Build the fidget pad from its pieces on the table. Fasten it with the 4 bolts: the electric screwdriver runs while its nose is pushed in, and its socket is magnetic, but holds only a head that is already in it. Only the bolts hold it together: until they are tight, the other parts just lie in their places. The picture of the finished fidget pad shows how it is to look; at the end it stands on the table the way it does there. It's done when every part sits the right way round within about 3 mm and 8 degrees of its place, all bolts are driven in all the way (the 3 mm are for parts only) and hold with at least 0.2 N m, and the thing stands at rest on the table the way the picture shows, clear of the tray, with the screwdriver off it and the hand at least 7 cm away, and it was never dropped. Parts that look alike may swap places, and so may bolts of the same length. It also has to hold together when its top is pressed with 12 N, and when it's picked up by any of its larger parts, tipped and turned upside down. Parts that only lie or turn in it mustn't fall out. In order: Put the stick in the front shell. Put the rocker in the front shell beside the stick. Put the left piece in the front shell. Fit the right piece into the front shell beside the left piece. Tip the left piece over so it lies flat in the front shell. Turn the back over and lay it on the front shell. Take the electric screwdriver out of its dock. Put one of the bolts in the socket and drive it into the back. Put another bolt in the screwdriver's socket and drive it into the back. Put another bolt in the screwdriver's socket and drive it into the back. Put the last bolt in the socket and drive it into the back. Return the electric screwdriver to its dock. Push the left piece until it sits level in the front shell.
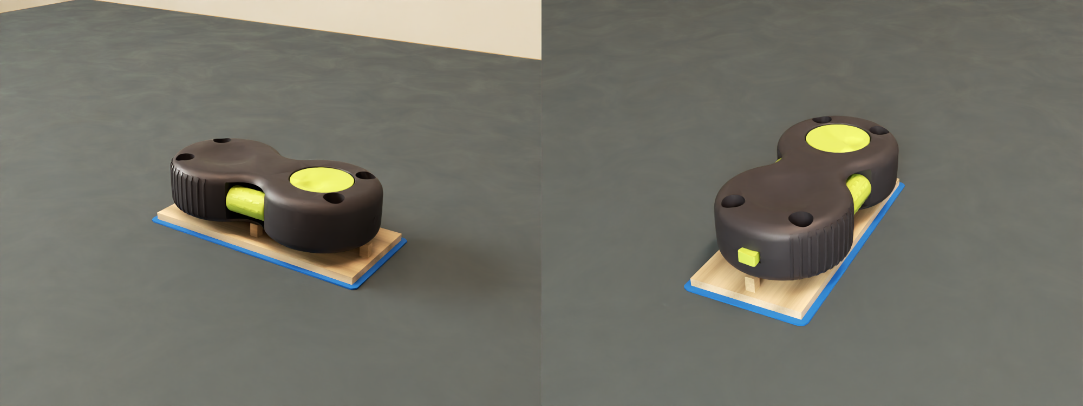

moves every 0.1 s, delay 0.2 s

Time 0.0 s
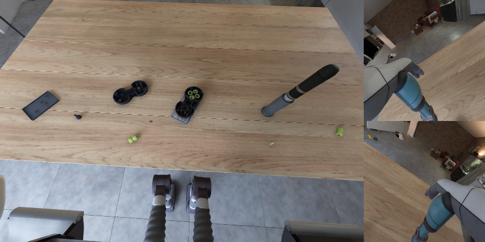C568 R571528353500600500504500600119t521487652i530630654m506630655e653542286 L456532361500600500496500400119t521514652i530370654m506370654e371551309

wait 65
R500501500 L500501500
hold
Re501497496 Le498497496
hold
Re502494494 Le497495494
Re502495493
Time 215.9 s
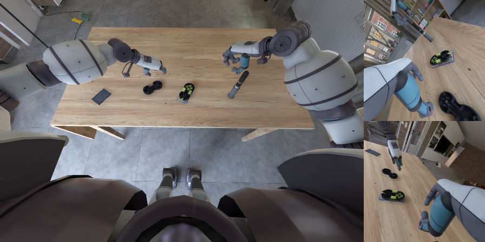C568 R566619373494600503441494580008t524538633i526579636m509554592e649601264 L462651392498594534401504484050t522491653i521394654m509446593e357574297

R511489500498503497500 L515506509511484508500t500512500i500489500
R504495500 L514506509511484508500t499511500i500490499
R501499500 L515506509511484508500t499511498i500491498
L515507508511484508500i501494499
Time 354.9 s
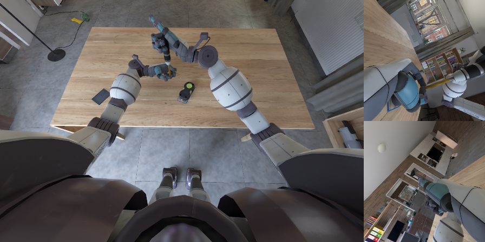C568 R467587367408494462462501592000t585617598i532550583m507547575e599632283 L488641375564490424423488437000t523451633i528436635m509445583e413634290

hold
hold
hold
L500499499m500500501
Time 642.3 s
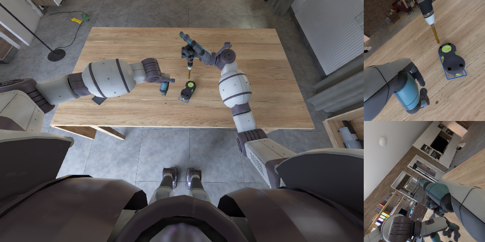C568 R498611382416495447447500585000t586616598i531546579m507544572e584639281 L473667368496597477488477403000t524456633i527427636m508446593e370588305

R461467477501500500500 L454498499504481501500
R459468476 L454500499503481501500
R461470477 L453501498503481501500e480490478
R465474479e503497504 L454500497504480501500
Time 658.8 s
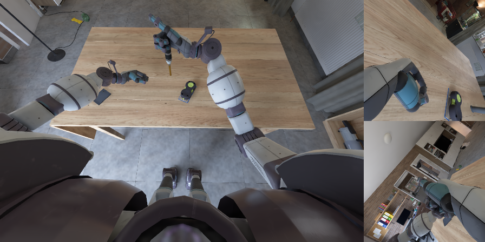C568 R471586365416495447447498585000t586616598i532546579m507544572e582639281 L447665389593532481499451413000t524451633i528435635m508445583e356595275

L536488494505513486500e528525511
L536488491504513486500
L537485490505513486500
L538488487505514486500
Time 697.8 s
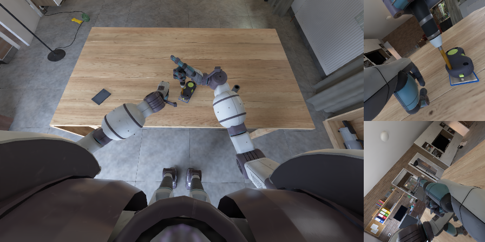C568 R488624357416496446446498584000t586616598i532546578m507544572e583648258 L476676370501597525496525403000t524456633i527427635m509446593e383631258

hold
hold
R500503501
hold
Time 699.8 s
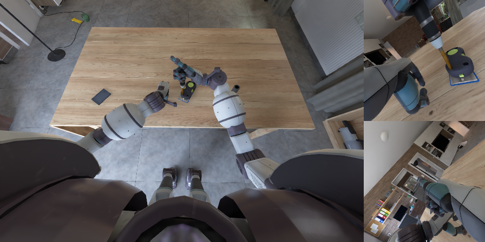C568 R488625357416497446446498584000t586616598i532546578m507544572e583648258 L476676370501597525496525403000t524456633i527427635m509446593e383631258

R500498501
hold
hold
hold
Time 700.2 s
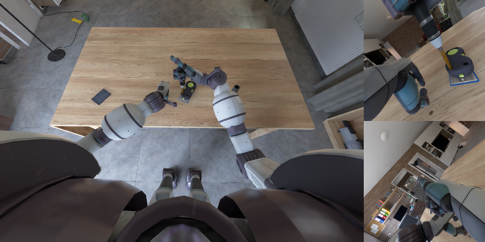C568 R488624357416496446446498584000t586616598i532546578m507544572e583648258 L476676370501597525496525403000t524456633i527427635m509446593e383631258

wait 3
R500502500
R500503500
R500504500
hold
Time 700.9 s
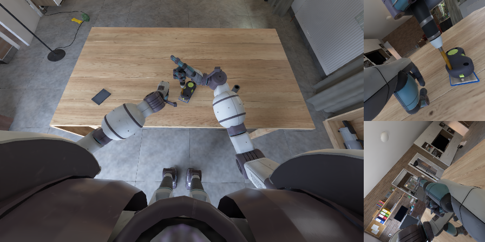C568 R488624357416495446446498584000t586616598i532546578m507544572e583648258 L476676370501597525496525403000t524456633i527427635m509446593e383631258

R500503500
hold
R500503500
hold
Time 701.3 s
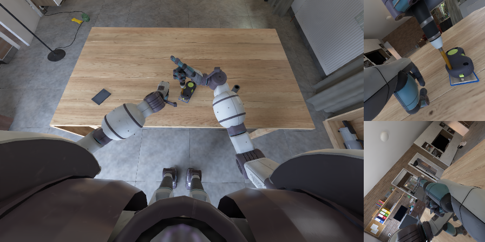C568 R488625357416496446446498584000t586616598i532546578m507544572e583648258 L476676370501597525496525403000t524456633i527427635m509446593e383631258

R501503500
R501503501
hold
R500504500
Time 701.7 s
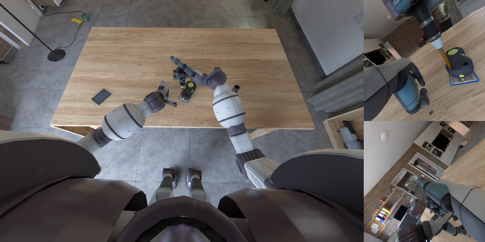C568 R488625357416496446446498584000t586616598i532546578m507544572e583648258 L476676370501597525496525403000t524456633i527427635m509446593e383631258

hold
hold
hold
hold
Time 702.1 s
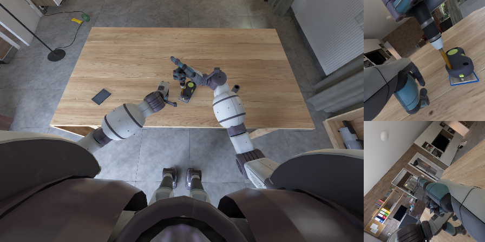C568 R488625357416497446446498584000t586616598i532546578m507544572e583648258 L476676370501597525496525403000t524456633i527427635m509446593e383631258

hold
hold
hold
hold
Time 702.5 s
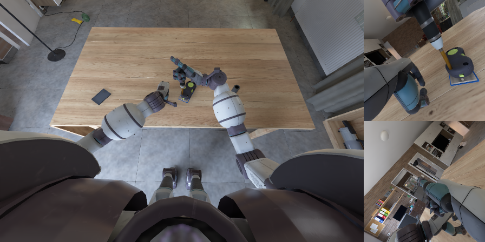C568 R488625357416497446446498584000t586616598i532546578m507544572e583648258 L476676370501597525496525403000t524456633i527427635m509446593e383631258

hold
hold
Re493502497
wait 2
R501504501
hold
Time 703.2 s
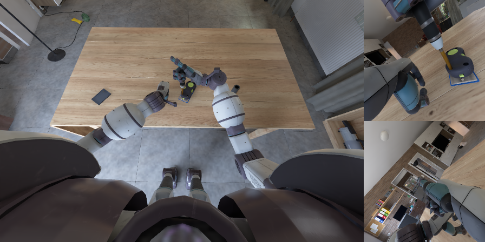C568 R488625357416497446446498584000t586616598i532546578m507544572e582648258 L476676370501597525496525403000t524456633i527427635m509446593e383631259

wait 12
R501500501
R501493501
R501489501
R501492501
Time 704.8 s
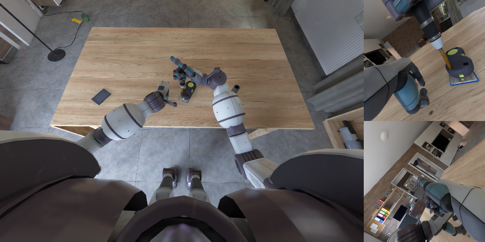C568 R488625357416497446446498584000t586616598i532546578m507544572e582648258 L476676370501597525496525403000t524456633i527427635m509446593e383631258

hold
hold
hold
hold
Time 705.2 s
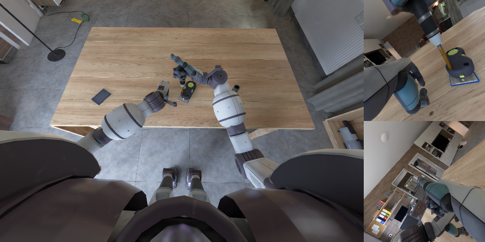C568 R488622357416495446446499584000t586616598i532546578m507544572e582648258 L476676370501597525496525403000t524456633i527427635m509446593e383631258

hold
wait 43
R500497499 L498499502
R500495499 L495497506500501500500
R499487500 L488493513499502500500
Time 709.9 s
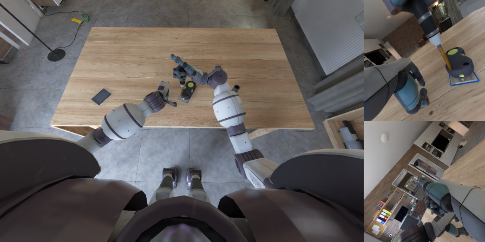C568 R488622358416495446446499584000t586616598i532546578m507544572e582648258 L476676370501597525496525403000t524456633i527427635m509446593e383631258

R497476501 L480490522499503500500
R494464502 L472486530499504500500
R491459504 L467483535498506500500
R483456507 L463482535498506500500e472466523
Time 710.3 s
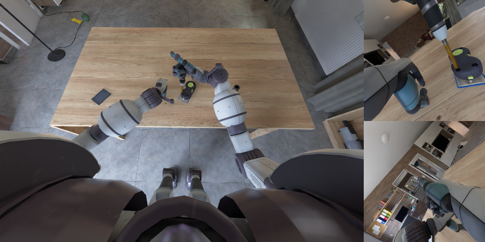C568 R487617358416495446446498584000t586616598i532546578m507544572e583648259 L472674375501597525493525403000t524456633i527427635m509446593e379627261

R473456511501501499500 L461483533498507500500
R467460513e494489534 L457487529498507500500
R469464513501500498500e504484536 L453490526497507500500
R477472510e505485530 L451492523497508500500
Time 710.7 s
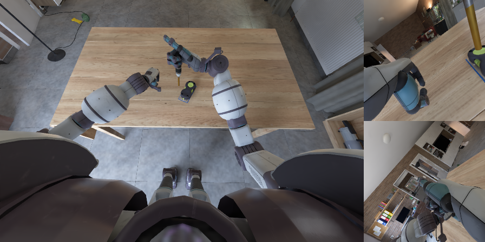C568 R481600360416495446446499584000t586616598i532546578m507544572e581645268 L457667388503597522485522404000t524456633i527427635m509446593e369615270

R486481507 L450490521498508501500
R493491504 L448491518498508500500
R497495502 L447493515497508500500
L446495511497508500500
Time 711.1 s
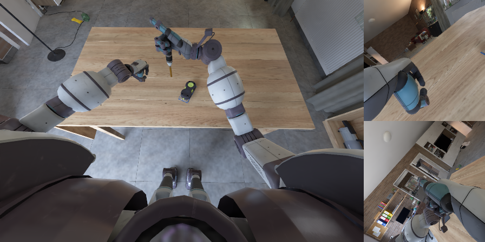C568 R471588365416497446446499584000t586616598i532546578m507544572e581640280 L438664398504598518474519405000t524456633i527427635m509446593e358600274

L447500505497508500500
L446504500498508500500
R500499499 L445506496498508500500
L444507494497508501500
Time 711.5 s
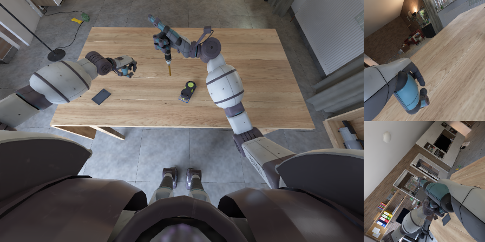C568 R470587365416497446446499584000t586616598i532546578m507544572e580639281 L416662402505599514463515408000t524456633i527427635m509446593e349585274

L445507493497507501500
L448509490498507500500
L451512485498507500500
L452514480498507500500
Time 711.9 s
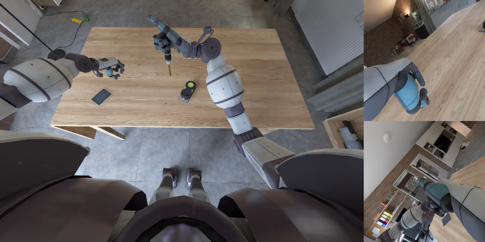C568 R470587365416497446446499584000t586616598i532546578m507544572e581639281 L394665400505599510453511412000t524456633i527427635m509446593e344576271

L454515476497507501500
L457516475498506501500
L463515477498505500500
L471513482498504500500e497499493
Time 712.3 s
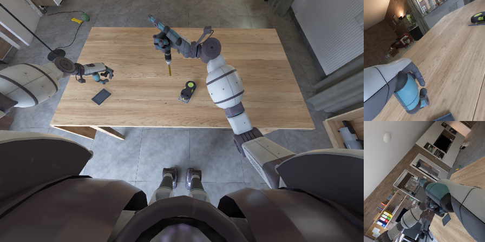C568 R470587365416497446446499584000t586616598i532546578m507544572e581639281 L372671391505600507444508418000t524456633i527427635m509446593e342575264

L481508488
L490504494499501501500
hold
L499500499
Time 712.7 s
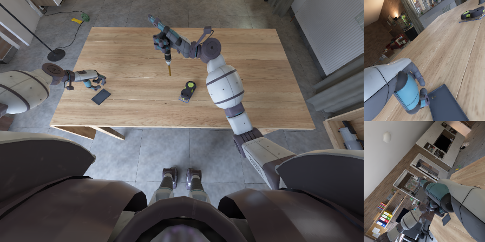C568 R470587364416497446446499584000t586616598i532546578m507544572e581639281 L361675383506600505440507420000t524456633i527427635m509446593e341574261

hold
hold
hold
hold
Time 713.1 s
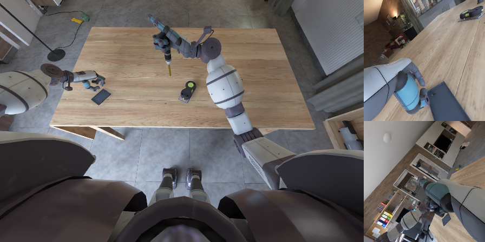C568 R470586364416497446446499584000t586616598i532546578m507544572e581639281 L360675383505600504440507420000t524456633i527427635m509446593e341574261

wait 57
L500501499501499499500
L500503498501497499500
L500505495502494498500
L500507493503491497500
L499510492504489497500
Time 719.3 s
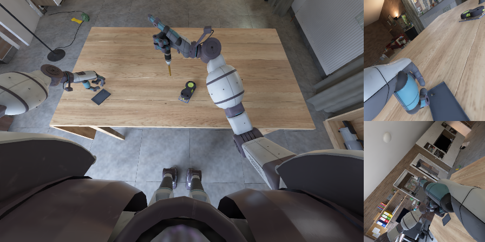C568 R470587364416497446446499584000t586616598i532546578m507544572e580639281 L360676383506600505441508419000t524456633i527427635m509446593e340574260

L499513493504489497500
L500514495503492498500
L500513497502496499500
L500509499501498500500
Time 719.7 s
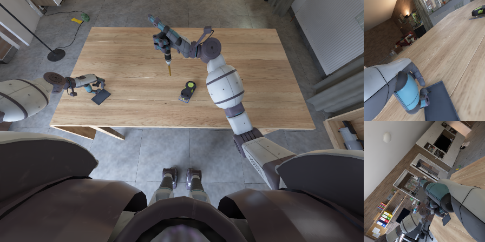C568 R470586365416497446446499584000t586616598i532546578m507544572e580639281 L360679380509599511454514412000t524456633i527427635m509446593e339573256

L500505500
L500501500500500500500
hold
hold
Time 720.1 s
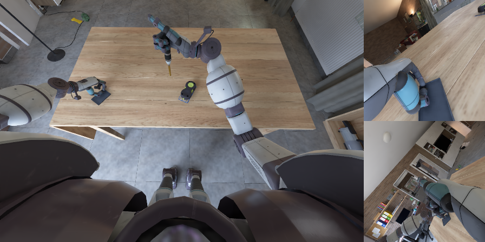C568 R470587364416497446446499584000t586616598i532546578m507544572e581639281 L360683380509599513458515411000t524456633i527427635m509446593e340575254

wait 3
L500501500
L500502500
L500502500
L500502500
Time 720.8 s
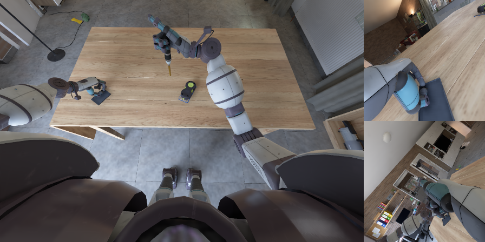C568 R470586364416497446446499584000t586616598i532546578m507544572e580639281 L360684380509599513457515411000t524456633i527427635m509446593e340576255

L501502500
L500500500
hold
L500500500
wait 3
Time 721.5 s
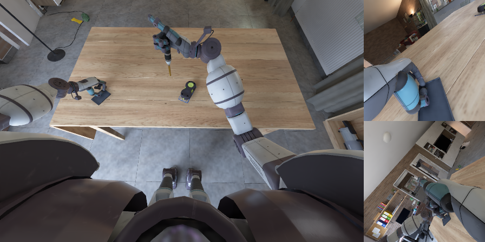C568 R470586364416497446446499584000t586616598i532546578m507544572e580639281 L360684380509599513457515411000t524456633i527427635m509446593e340576255

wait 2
L500500499
L500500498
L499500497
L497500496
L497500495
L497500495
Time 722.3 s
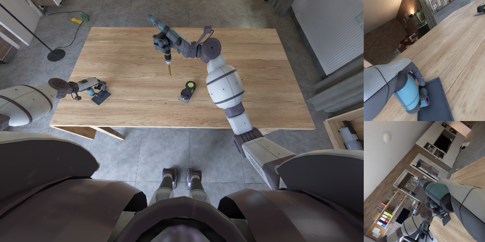C568 R470587364416497446446499584000t586616598i532546578m507544572e580639281 L360684379509599513457515411000t524456633i527427635m509446593e340576254

L499499497
L500498499
L500496500
L500495500
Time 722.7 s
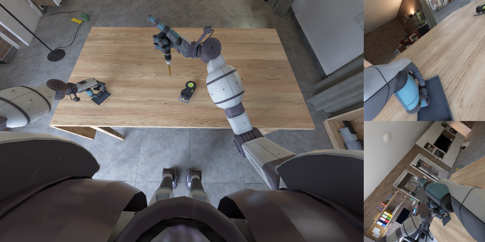C568 R470586365416497446446499584000t586616598i532546578m507544572e580639281 L359684377509599513457515411000t524456633i527427635m509446593e339575253

hold
hold
hold
L500499500
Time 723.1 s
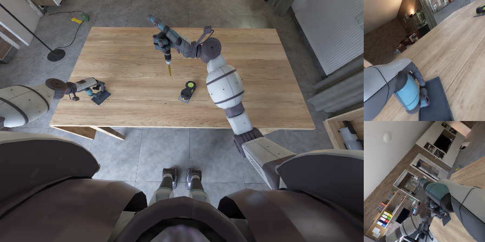C568 R470586365416497446446499584000t586616598i532546578m507544572e580639281 L359682377509599513457515411000t524456633i527427635m509446593e339574253

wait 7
L500500500500499500500
L500500500500497500500
L499499500499495500500
L497498500498492500500
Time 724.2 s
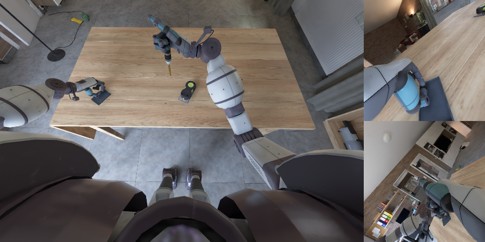C568 R470586364416497446446499584000t586616598i532546578m507544572e580639281 L359682377509599513458515411000t524456633i527427635m509446593e339574253

L496497499498489501500
L497498499498488501500
L496498499498489501500
L496498499498490501500
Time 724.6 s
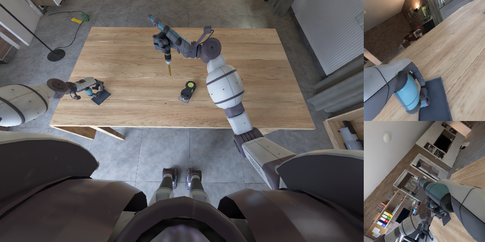C568 R470586364416497446446499584000t586616598i532546578m507544572e581639281 L358682377508599511468513406000t524456633i527427635m509446593e337569254

L496499498498490501500
L498499499499490501500
L498499500499490501500
L497499500498489501500
